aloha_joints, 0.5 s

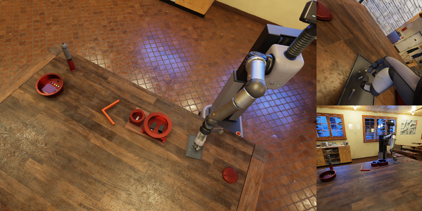R joints 112 12 -26 101 -27 31 38, 480 -377 26, 3 -1 -100, 92 -40 3, 5, tips 15 27 91, 15 52 92, 5 37 62, -8 34 55. Torso joints 772. Base. Camera 944 -670 1168, -52 1 -85, -14 99 10
[1.962, 0.207, -0.449, 1.764, -0.476, 0.535, 0.668, 0.06, 0.015, 0.027, 0.091, 0.015, 0.052, 0.092, 0.005, 0.037, 0.062, -0.008, 0.034, 0.055, 0.772, 0.000, 0.000, 0.000]

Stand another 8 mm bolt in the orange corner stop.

[1.942, 0.146, -0.439, 1.757, -0.361, 0.497, 0.686, 0.06, 0.015, 0.027, 0.090, 0.015, 0.052, 0.092, 0.005, 0.037, 0.062, -0.008, 0.034, 0.055, 0.772, 0.000, 0.000, 0.000]
